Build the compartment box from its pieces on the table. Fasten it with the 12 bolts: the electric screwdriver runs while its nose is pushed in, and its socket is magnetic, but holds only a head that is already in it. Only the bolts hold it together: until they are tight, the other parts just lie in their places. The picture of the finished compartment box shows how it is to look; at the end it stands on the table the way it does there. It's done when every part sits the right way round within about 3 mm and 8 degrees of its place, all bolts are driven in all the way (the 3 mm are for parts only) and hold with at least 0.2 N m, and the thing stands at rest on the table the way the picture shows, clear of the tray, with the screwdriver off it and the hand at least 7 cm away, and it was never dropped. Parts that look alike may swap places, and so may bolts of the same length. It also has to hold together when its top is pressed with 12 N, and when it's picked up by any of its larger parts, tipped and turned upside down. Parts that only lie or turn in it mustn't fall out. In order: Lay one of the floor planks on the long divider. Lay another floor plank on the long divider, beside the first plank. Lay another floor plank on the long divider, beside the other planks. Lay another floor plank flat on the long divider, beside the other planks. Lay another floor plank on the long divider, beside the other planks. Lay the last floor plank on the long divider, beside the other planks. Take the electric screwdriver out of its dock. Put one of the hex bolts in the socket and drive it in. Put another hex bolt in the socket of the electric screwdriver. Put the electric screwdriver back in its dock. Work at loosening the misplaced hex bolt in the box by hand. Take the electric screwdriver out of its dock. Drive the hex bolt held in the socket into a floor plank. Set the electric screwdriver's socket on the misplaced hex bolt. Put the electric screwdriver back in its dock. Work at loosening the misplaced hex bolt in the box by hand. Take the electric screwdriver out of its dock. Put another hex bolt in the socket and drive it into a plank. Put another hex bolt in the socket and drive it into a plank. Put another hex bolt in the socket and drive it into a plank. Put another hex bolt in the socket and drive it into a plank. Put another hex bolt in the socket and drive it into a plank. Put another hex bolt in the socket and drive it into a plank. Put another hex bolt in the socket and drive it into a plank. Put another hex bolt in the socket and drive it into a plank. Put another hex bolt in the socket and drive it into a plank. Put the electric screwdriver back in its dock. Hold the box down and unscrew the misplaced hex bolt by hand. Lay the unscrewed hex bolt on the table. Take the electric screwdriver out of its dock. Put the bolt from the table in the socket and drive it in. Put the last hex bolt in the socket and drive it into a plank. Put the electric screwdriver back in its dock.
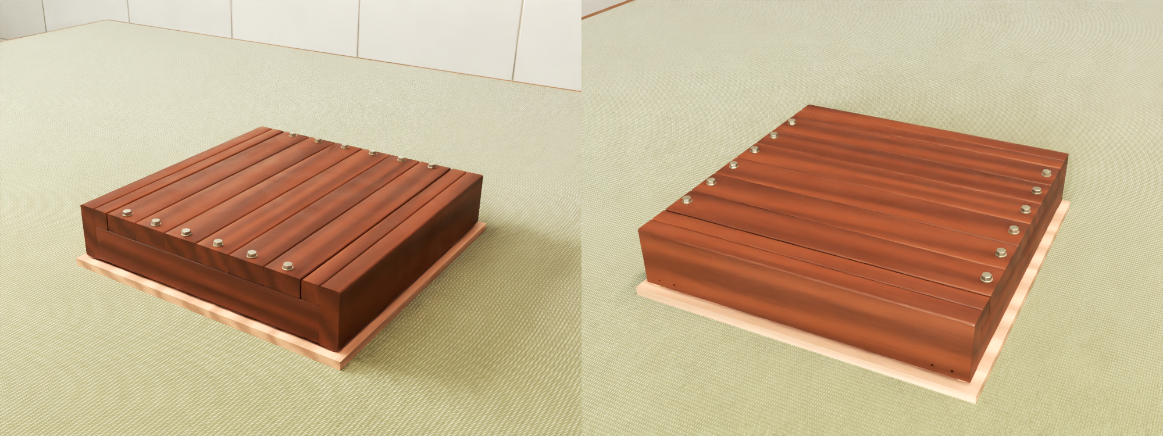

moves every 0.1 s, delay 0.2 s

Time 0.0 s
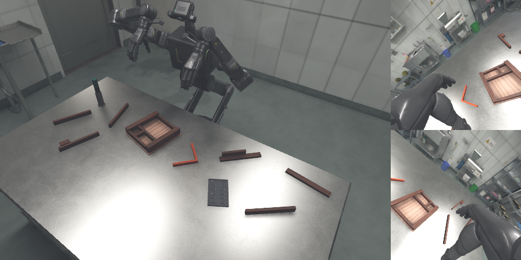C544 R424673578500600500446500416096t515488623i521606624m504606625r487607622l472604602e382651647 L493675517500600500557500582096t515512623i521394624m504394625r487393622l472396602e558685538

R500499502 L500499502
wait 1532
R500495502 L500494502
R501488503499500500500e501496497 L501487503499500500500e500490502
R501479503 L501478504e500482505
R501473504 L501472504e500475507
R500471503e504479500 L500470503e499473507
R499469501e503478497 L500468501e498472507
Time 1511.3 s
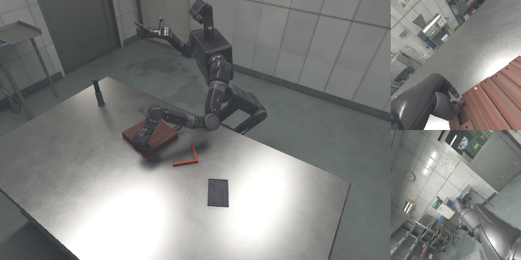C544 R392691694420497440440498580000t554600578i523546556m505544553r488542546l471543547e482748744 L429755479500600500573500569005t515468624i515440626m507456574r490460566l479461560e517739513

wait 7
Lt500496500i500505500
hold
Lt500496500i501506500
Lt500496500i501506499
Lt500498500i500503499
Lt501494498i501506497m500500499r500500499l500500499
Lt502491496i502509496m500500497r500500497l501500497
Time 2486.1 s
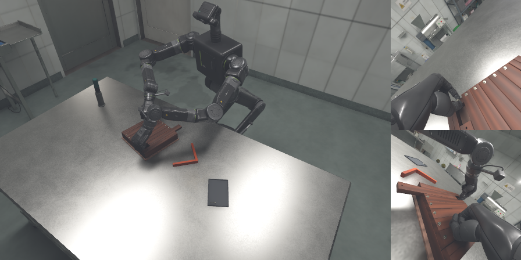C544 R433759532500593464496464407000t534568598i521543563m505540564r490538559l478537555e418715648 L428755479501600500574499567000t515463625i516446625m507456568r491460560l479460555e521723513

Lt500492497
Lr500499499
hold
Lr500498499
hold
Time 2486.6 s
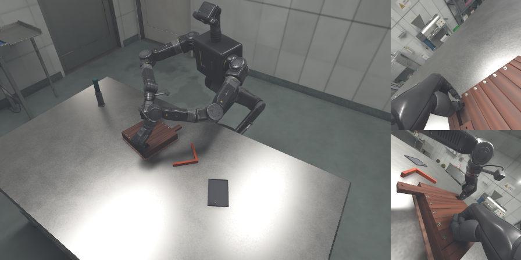C544 R433759532500593464496464407000t534568598i521543563m505540564r490538559l478537555e418715648 L428755479501600500574499567000t515463625i516446626m507456565r490459558l478459552e521723513

hold
hold
Lt501492498
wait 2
Lt501493498m500500501
Lt500501499i501499499m500500502r500500502l500500501
Lt499505500i500495500m500500503r500501502l500501502
Lt497504500i502496500r500501503l500501502
Lt494501500i506499500m500500502l501500502
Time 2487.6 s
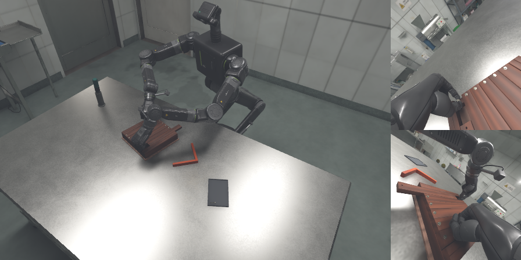C544 R433759532500593464496464407000t534568598i521543563m505540564r490538559l478537555e418715648 L428755479501600500574499567000t515464625i516446625m507456566r490457558l478459552e521723513

Lt492497500i508503500m500500502r500500502l501500502
Lt493495500i507505500m500500502
Lt497494500i502505500r500500501
Lt502492499i498507499m500500501r500500501l500500501
Lt505490499i496509498m500500501
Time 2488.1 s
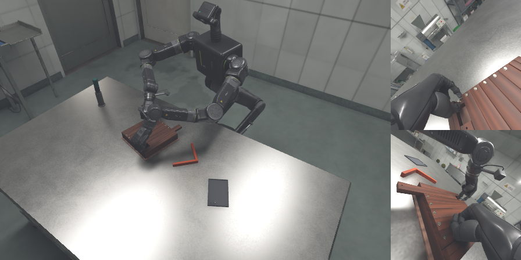C544 R433759532500593464495464407000t534568598i521543563m505540564r490538559l478537555e418715648 L428755480501600500574499567000t507465625i525445626m507456569r490458561l479460555e521723513

Lt507494499i496506498r500500501
Lm500500501
hold
Ll500500501
Lt505494498i499504498
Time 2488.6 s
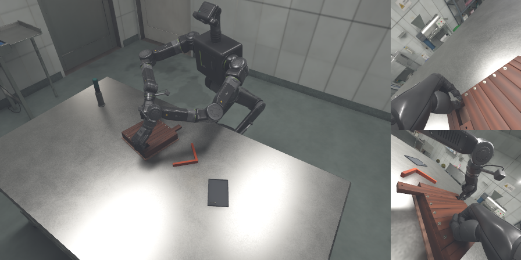C544 R433759532500593464495464407000t534568598i521543563m505540564r490538559l478537555e418715648 L428755480501600500574499567000t510462625i522449625m507456571r490458563l479460556e521723513

Lt505493498i498505498
hold
Lt505493498i498505498r500500501
hold
Lt500500499i499499500m500500501
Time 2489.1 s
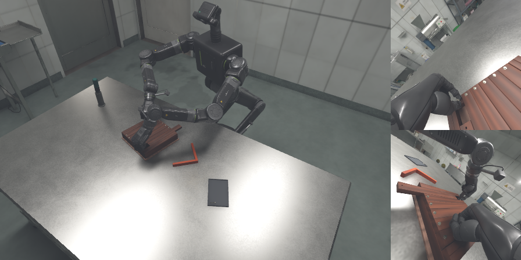C544 R433759532500593464496464407000t534568598i521543563m505540564r490538559l478537555e418715648 L428755480501600500574499567000t512462625i520448626m507456571r490458563l478460557e521723513

Lt499502499i501497500
Lt498504500i502496500
Lt498503500
Lt496501500i503499500
Lt495498500i505502500
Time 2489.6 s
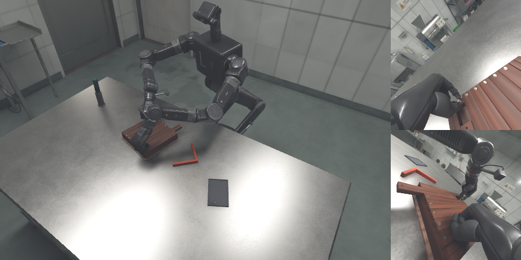C544 R433759532500593464496464407000t534568598i521543563m505540564r490538559l478537555e418715648 L428755479501600500574500567000t512465625i519444626m507456572r490458564l478460557e521723513

Lt494496500i505504500
Lt497495500i503504500
Lt501493499i499506499
Lt504491499i496508498
Lt505491498i495509497
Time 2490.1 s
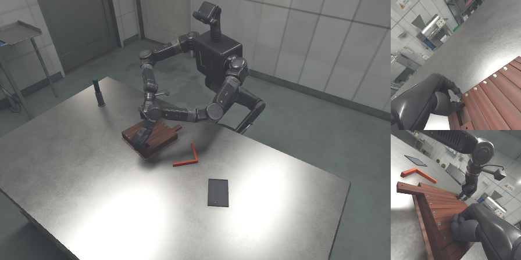C544 R433759532500593464496464407000t534568598i521543563m505540564r490538559l478537555e418715648 L428755479501600500574499568000t508464626i526446626m507456572r490458564l478460557e521723513

Lt507495499i497505498
Lt506496499i498504499
hold
hold
hold
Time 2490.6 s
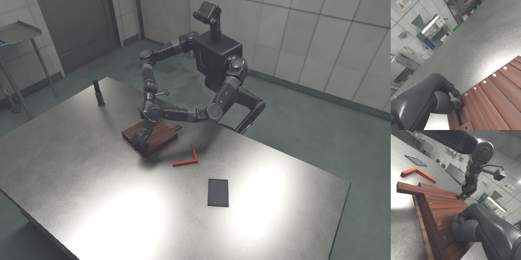C544 R433759532500593464495464407000t534568598i521543563m505540564r490538559l478537555e418715648 L428755480501600500574499567000t510461625i522449626m507456572r490458564l478460557e521723513

hold
Rt497488510
Lt505494498
hold
Lt502493498i499505498
Lt498497499i501500499
Lt495501500i503497500
